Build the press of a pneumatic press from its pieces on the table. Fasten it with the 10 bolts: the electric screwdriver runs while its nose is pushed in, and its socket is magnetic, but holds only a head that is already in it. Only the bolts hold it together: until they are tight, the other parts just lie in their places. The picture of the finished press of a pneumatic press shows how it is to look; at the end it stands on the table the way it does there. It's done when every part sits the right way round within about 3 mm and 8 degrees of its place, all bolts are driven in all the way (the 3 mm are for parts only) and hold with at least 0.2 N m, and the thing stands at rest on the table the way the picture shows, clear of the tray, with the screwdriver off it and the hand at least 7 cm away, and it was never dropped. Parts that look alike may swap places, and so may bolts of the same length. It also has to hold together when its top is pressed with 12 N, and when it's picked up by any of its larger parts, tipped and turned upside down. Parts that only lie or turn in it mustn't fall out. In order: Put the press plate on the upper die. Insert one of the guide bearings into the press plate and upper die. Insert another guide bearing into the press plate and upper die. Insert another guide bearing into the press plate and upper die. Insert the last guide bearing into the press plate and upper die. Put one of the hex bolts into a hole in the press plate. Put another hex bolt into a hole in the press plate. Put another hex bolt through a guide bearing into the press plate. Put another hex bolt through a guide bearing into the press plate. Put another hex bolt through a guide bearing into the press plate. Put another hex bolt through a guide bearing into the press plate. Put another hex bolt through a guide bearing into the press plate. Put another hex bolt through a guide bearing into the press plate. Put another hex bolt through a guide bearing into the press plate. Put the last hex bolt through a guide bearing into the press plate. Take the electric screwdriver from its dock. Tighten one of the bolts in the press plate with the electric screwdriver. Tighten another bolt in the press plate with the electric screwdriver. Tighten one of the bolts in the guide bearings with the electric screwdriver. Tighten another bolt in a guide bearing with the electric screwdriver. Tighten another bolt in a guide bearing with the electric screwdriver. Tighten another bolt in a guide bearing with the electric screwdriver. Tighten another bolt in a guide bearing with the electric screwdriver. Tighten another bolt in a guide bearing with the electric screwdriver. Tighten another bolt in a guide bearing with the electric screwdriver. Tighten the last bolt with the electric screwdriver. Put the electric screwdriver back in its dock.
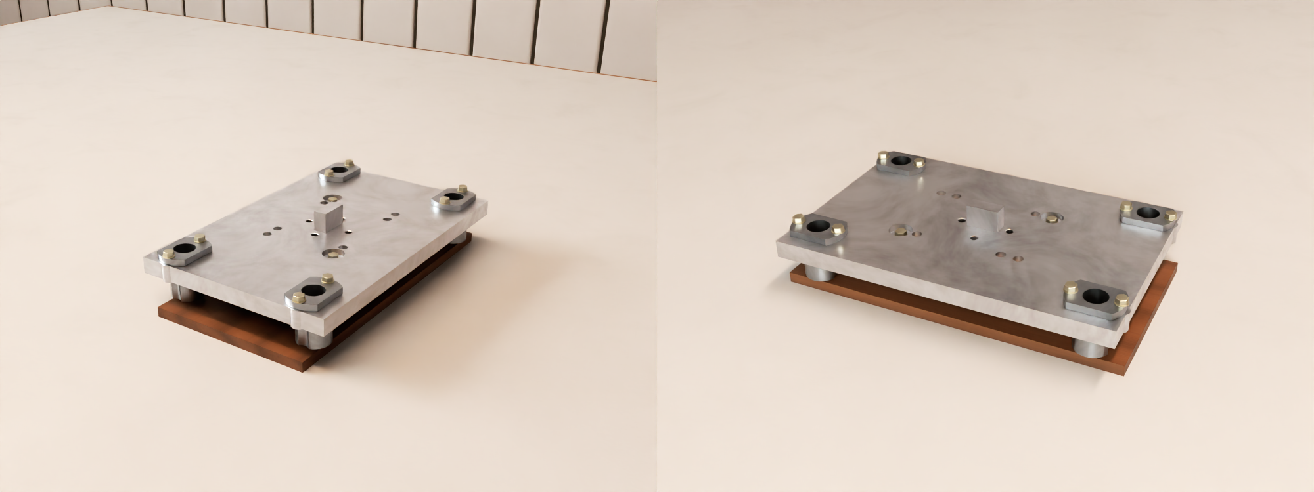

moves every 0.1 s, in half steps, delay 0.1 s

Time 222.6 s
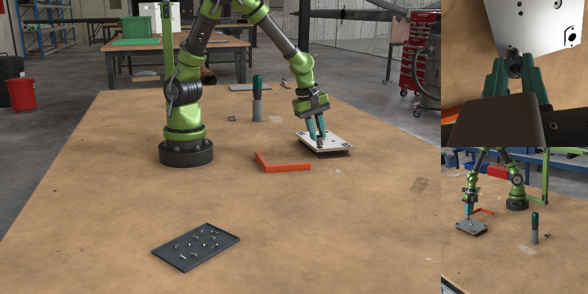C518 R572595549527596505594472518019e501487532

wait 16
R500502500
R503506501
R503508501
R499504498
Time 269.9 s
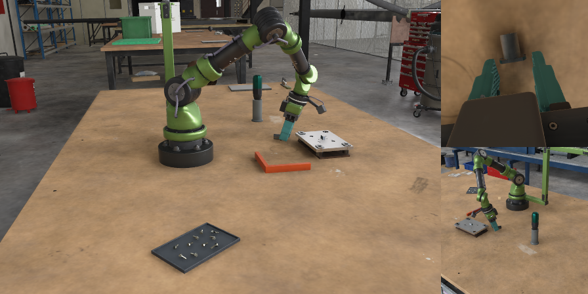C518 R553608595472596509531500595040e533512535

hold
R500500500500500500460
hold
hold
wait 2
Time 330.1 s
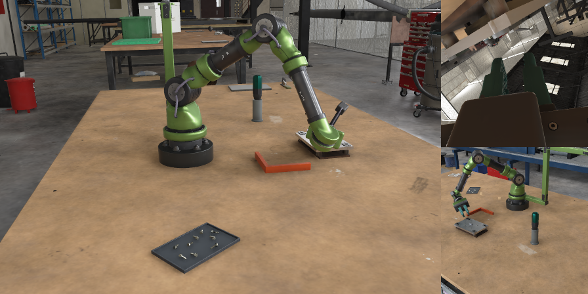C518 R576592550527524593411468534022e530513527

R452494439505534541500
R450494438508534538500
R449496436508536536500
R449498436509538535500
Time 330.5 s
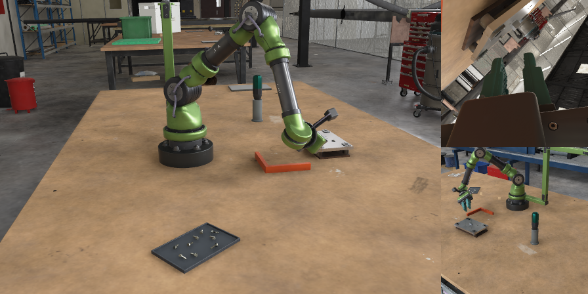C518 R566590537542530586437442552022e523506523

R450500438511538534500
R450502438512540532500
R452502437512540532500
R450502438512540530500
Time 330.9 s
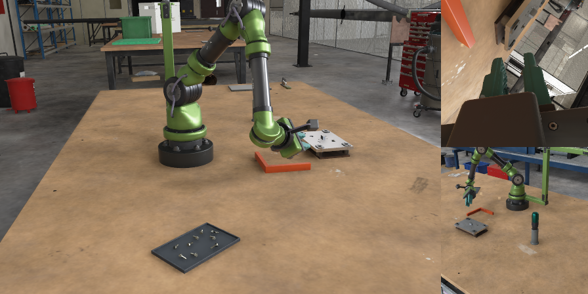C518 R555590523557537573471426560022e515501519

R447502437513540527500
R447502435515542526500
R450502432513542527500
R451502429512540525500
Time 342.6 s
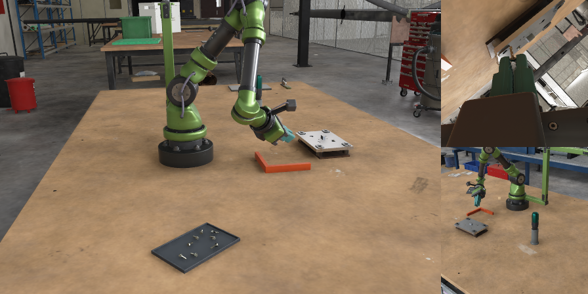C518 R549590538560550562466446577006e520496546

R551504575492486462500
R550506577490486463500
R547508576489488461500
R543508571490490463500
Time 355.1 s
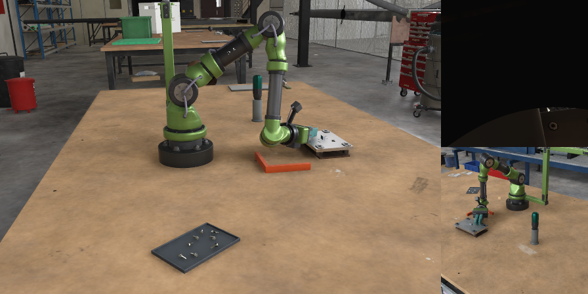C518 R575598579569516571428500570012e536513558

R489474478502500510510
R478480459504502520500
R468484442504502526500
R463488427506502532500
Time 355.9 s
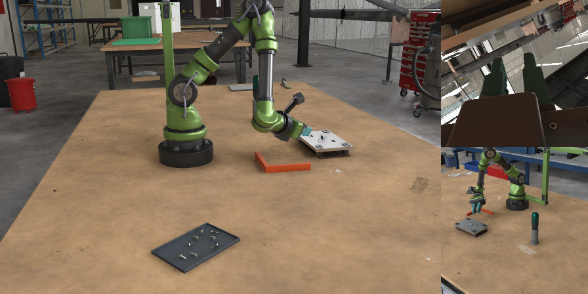C518 R563590557562535570435472571022e526500552

R451498420503508540500
R455498419503510540500
R456500414505510539500e501504474
R454502411503510540500
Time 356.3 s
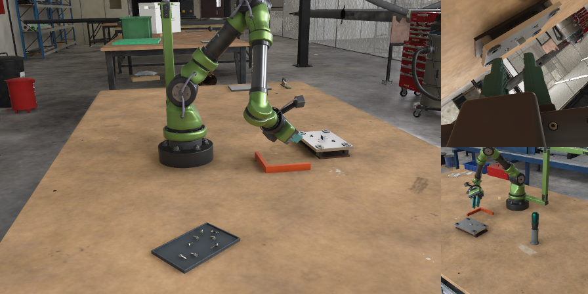C518 R552590539553550568451453573022e522498546

R452502411503512540500
R451502414503512540500
R451502414500512539500
R451502414498514539500
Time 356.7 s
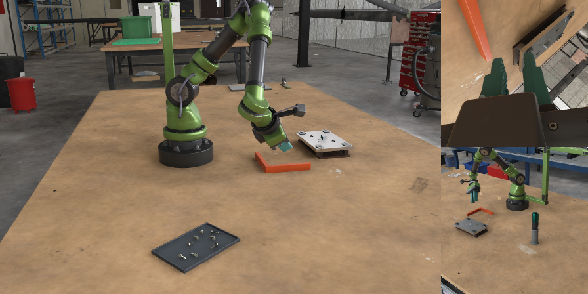C518 R542590520542563565474439575022e523500538

R451504414498516537500e509524464
R452506416498516537500
R453506418498516537500
R453506418495518536500
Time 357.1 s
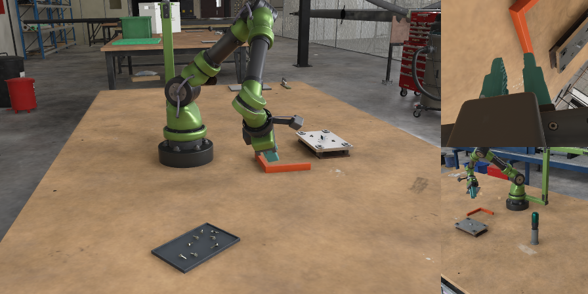C518 R531591501529574560501437577022e525505530

R454506417493518537500
R453508418493518537500
R453508418492518535500
R454508415492520533500e501542454
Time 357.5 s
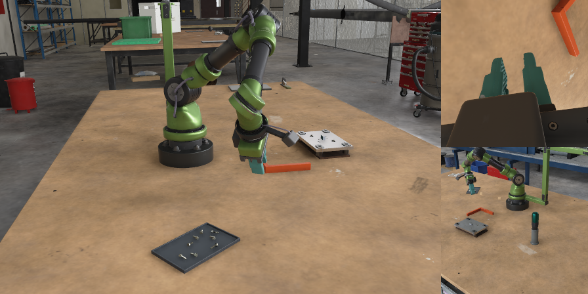C518 R521592482515583554529444578022e526511520

R456508416490520534500
R457512418488520535500
R455514419488520535500
R454514417487520533500
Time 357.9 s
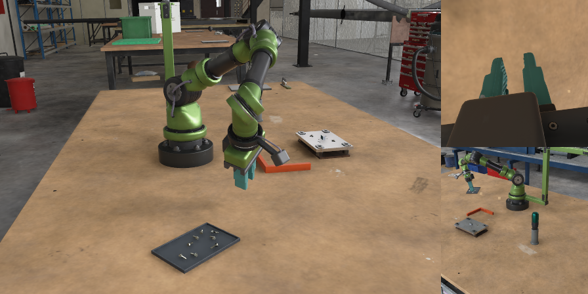C518 R511594464500588547554460574022e525520509

R455514419486520531500
R457516423487518527500
R461518429488516524500
R470518441488514520500
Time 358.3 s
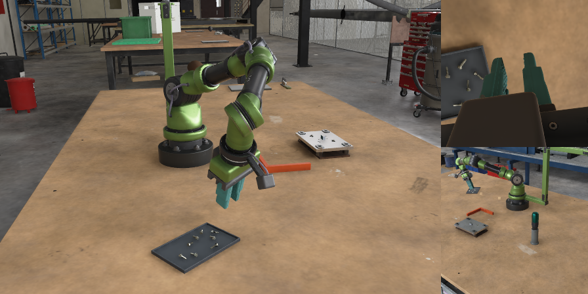C518 R501597446485590540571482568022e520529498

R477520453490512517500
R482520464490508513500
R485520474493506509500
R493518483
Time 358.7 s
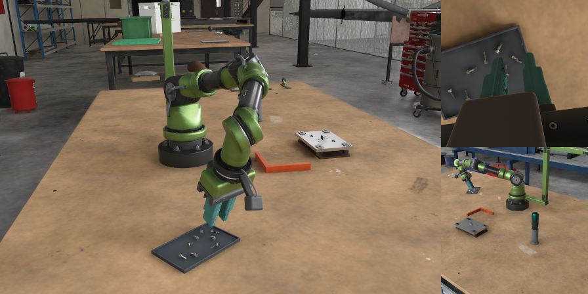C518 R495601435477591535579497561022e515537491

R496516491499502503500
R499514496498500501500
R500510500
hold
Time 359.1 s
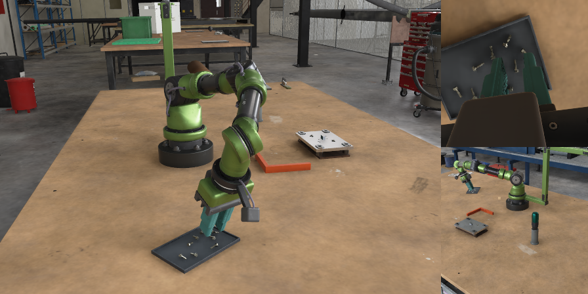C518 R494604433475591534580500560022e514540489

hold
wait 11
R500500500500500500494
R499502498
R499504498500502500500
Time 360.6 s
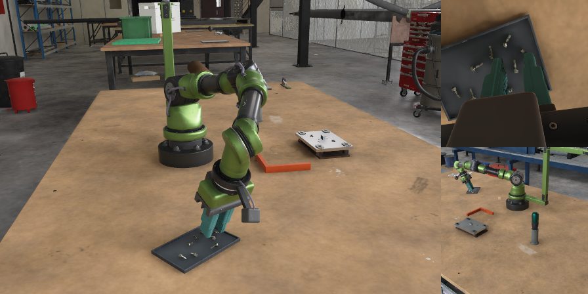C518 R494605433475591534580500560022e514540490

R500506500
R500508500500502500496
R500508500
R498508501
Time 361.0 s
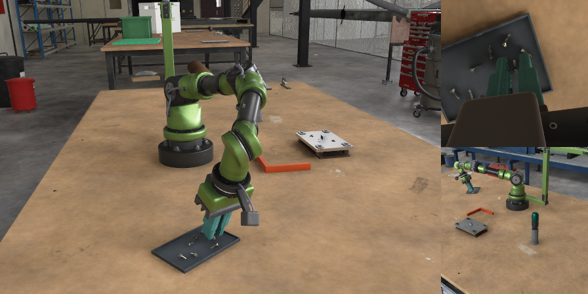C518 R494606433475591534581500559012e514541489

R498506501
R500504500
hold
R499502498500500500496
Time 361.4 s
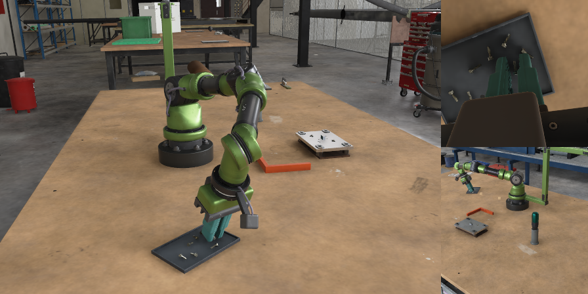C518 R494607433475591534581500559012e514541489

hold
R500502500500500500496
R500500500
hold
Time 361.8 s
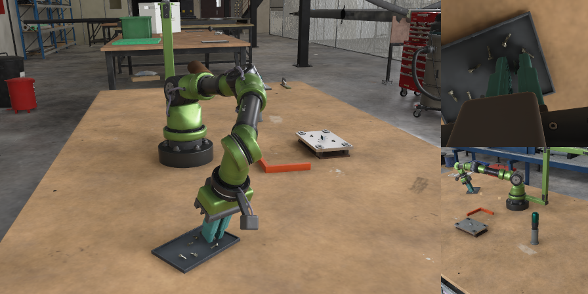C518 R494608433475591534581500559008e514542489

R500500500500500500497
hold
hold
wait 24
R500494500
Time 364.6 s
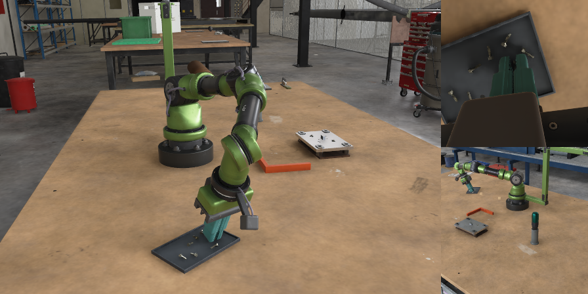C518 R494608433475591534581500559006e514542489

R500488500
R503478503502498499500
R510472509504492499500
R524472523509484494500
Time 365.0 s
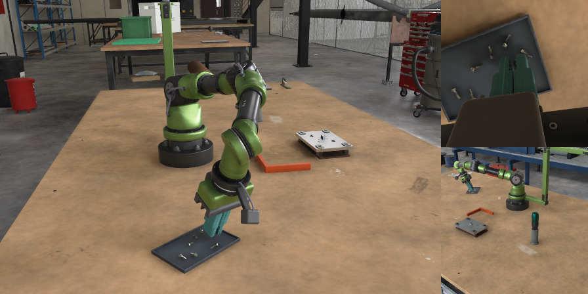C518 R494604433475590535580499560006e514540489

R536474537513478490500
R546476551516470487500
R552480561519464484500
R556484566521460481500
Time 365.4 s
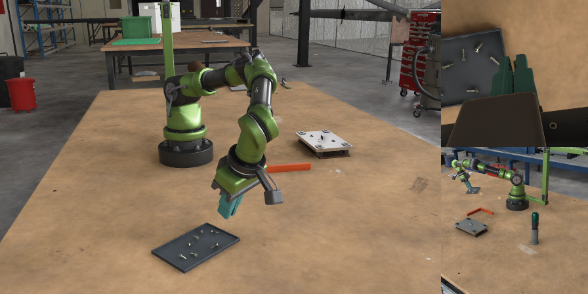C518 R501599440475589538569489571006e519535495

R559488567521460481500e538480547
R559490569522462480500
R558488572522462480500
R558488570522462479500
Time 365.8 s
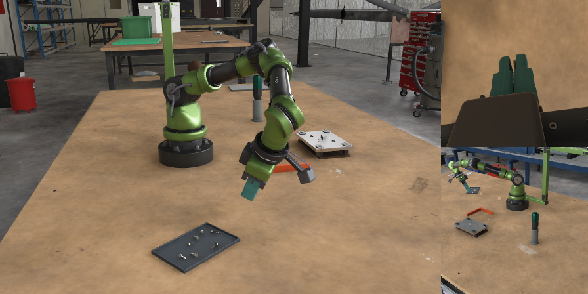C518 R515596457475586545538466586006e527529505

R557490568521462477500
R558492565521464477500
R562490564523464476500
R561490566523464476500
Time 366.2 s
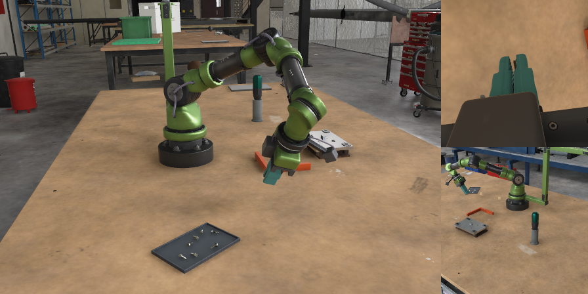C518 R528594472476582551506449586006e532524515

R559492569521464477500
R559492569520464475500
R561494566521466472500
R562498564521466472500
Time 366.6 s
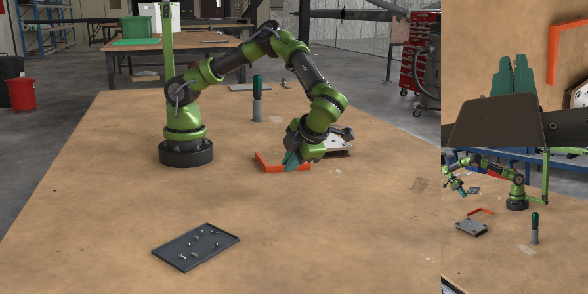C518 R541592487476578557472438573006e533519523

R560500565521466472500e510500524
R560500565521468472500
R562500566521468472500
R561498566521468470500
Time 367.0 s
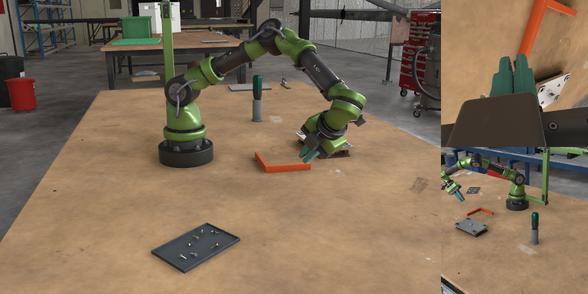C518 R554592501476574563443437552006e535519528

R557498568520468469500
R557500568522470468500
R561502568522470468500
R563502568520470469500
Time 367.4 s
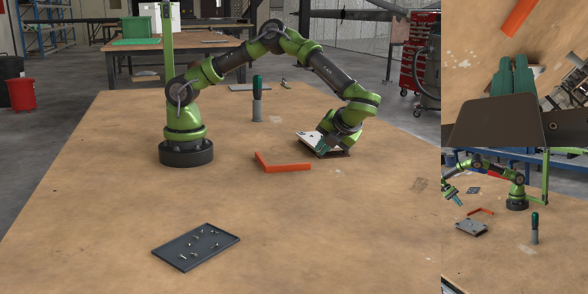C518 R565592515477569568421445529006e536519532

R563502568520470469500
R563504568521472466500
R561506566521472466500
R556508562519474467500
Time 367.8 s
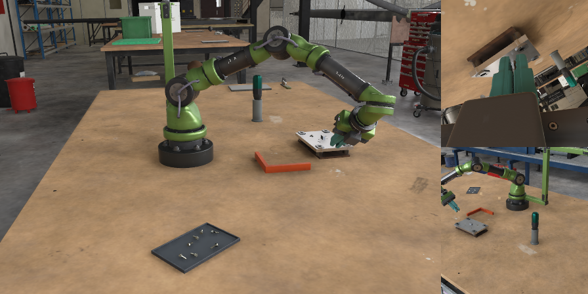C518 R581593532477563574406467498006e539523534

R551510553518478469500
R544512545516482474500
R537512539513484478500
R528512534510488481500
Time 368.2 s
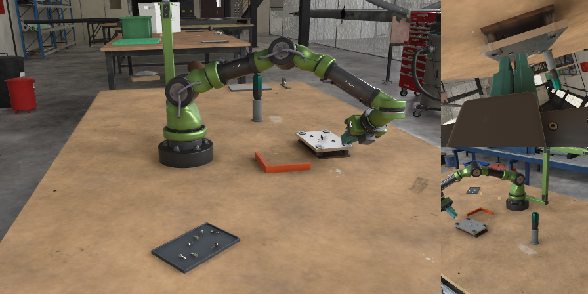C518 R590595542477559577403487481006e542530535

R522510528508492486500
R514510518505494490500
R509512512503496492500
R504512505
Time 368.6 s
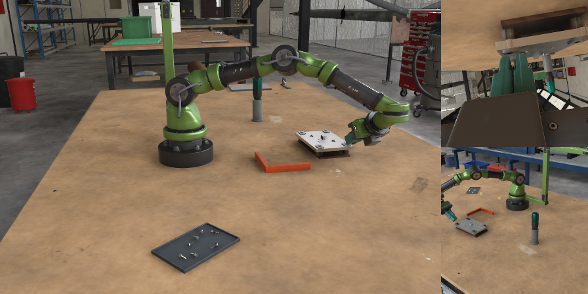C518 R595597548477557579404500472006e544535536

R501508502
R498504501
hold
hold
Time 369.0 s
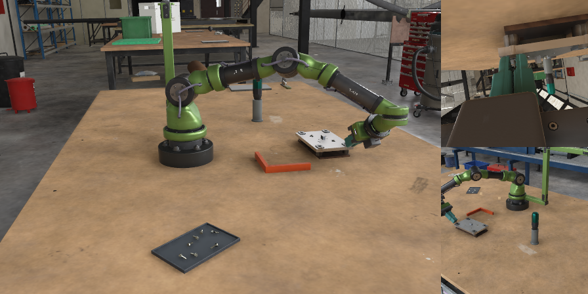C518 R596599549477556579404501472006e545536536

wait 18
R501500502
R501502502
R501504502
hold
R503502501
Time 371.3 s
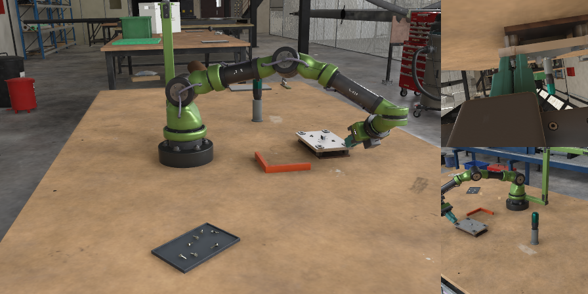C518 R596599549477557579404501472006e545536536

hold
R500502500
R498502501
R497502499
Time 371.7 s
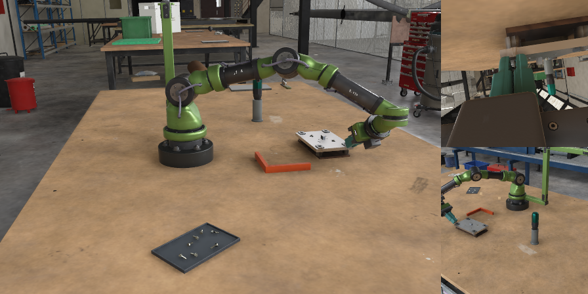C518 R596600549477557579404501472006e545537536

hold
hold
R502500499
R502500499
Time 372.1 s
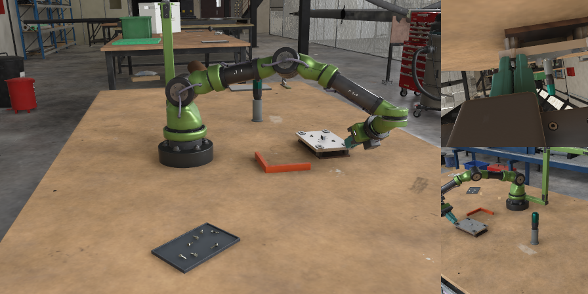C518 R596600549477556579404501472006e545536536

R500502500
hold
R500504500
hold
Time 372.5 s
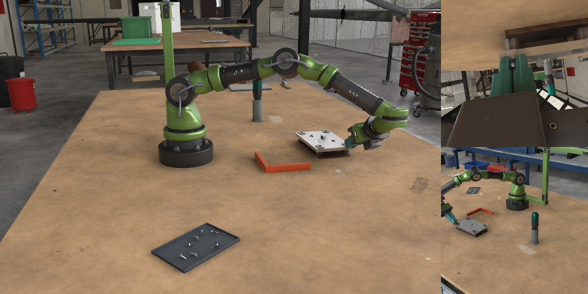C518 R596600549477556579404501472006e545537536

R500502500
R500502500
hold
R500502500
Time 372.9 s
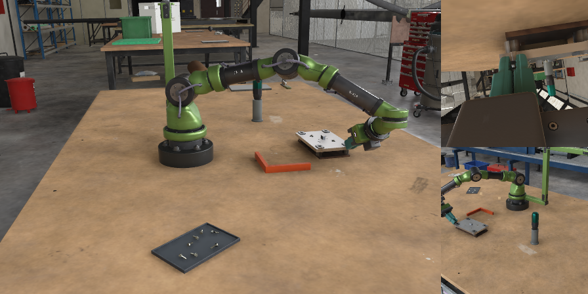C518 R596601549477557579404501472006e545537536

R500502500
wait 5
R500500500500500500506
hold
hold
hold
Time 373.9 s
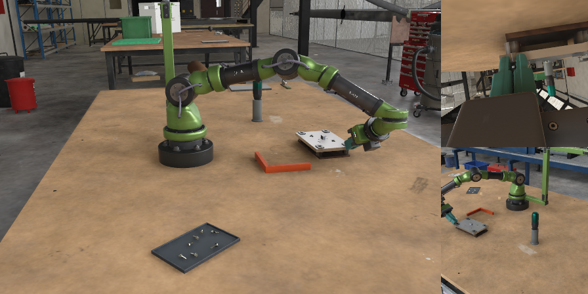C518 R596601549477557579404501472006e545537536

hold
hold
hold
hold
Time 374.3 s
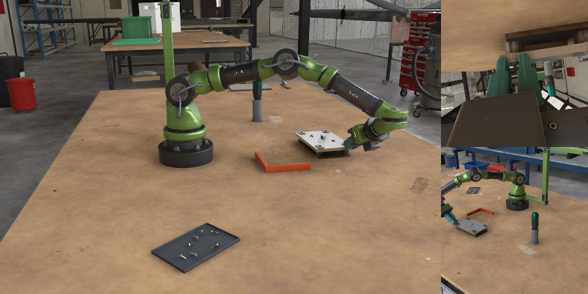C518 R596601549477557579404501472012e545537536

hold
hold
hold
hold
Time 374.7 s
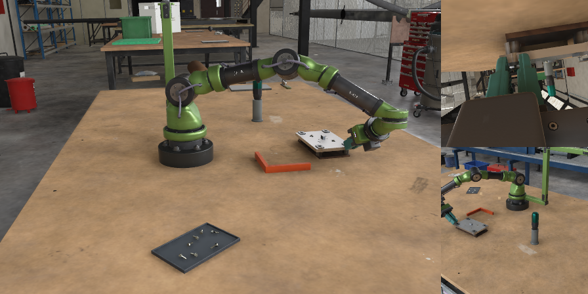C518 R596601549477557579404501472012e545537536

hold
hold
hold
hold
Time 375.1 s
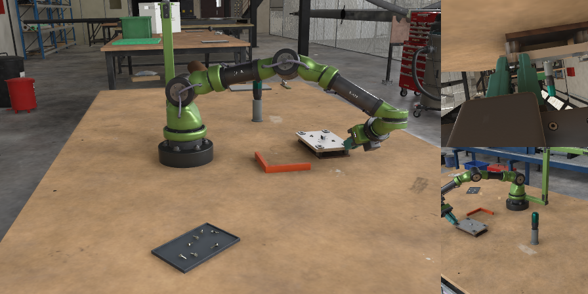C518 R596601549477557579404501472012e545537536

hold
hold
hold
hold
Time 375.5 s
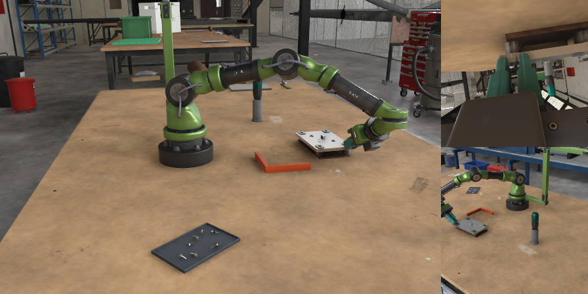C518 R596601549477557579404501472012e545537536

hold
hold
hold
hold
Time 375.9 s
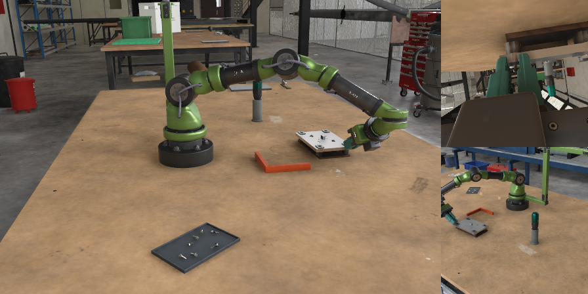C518 R596601549477557579404501472012e545537536

hold
hold
hold
hold
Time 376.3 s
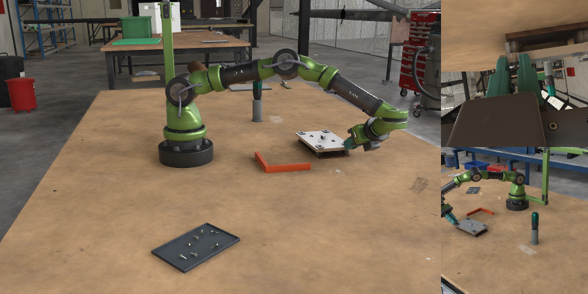C518 R596601549477557579404501472012e545537536

hold
hold
hold
hold
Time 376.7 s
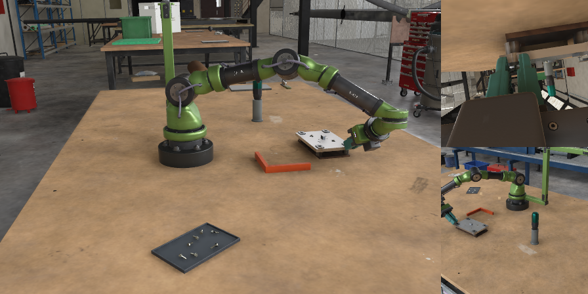C518 R596601549477557579404501472012e545537536

hold
hold
hold
hold
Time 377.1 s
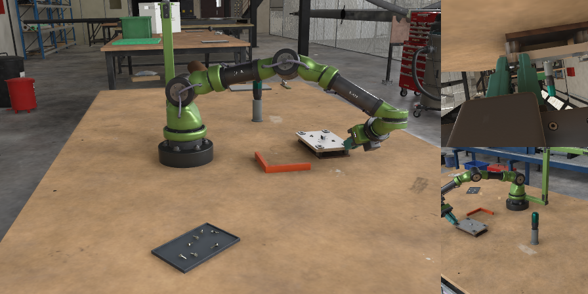C518 R596601549477557579404501472012e545537536

hold
hold
hold
hold
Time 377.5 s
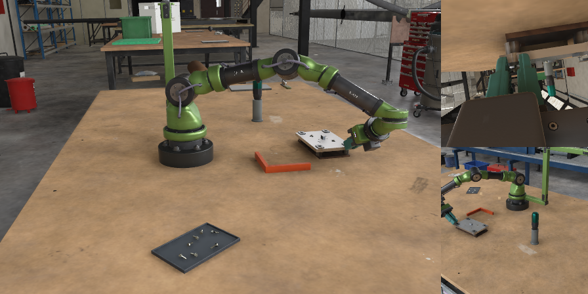C518 R596601549477557579404501472012e545537536

hold
hold
hold
hold
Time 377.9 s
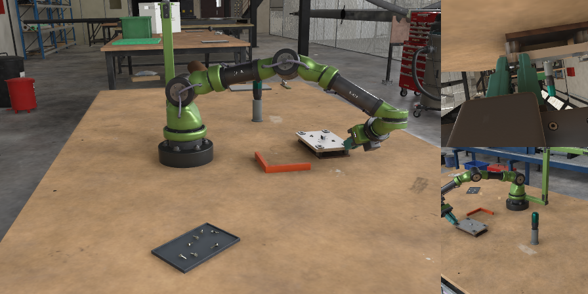C518 R596601549477557579404501472012e545537536

hold
hold
hold
hold
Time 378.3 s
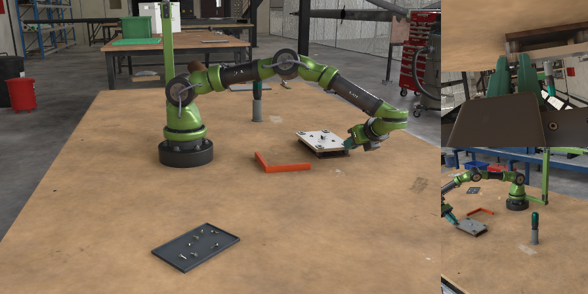C518 R596601549477557579404501472012e545537536

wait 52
R500496500
R500490500
R496482495498502501500
R491474488496504501510
